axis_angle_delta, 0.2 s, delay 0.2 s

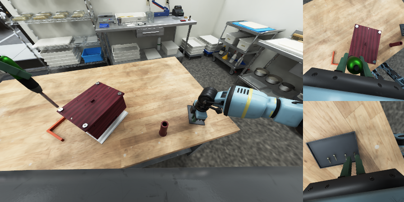R 491 -273 791, 0 -1 -100, -99 14 0, 13. L 456 415 1159, 37 -21 -90, -50 -87 0, 32. Base. Camera 170 -1 1351, 64 -1 -77, -1 -100 0

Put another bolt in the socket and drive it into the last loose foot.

right position: 0.0 0.0 0.0
left position: 0.2 -0.1 0.0; rotation: -0.73 0.68 0.07 0.1; gripper: 0.0
base: 0.0 0.0 0.0
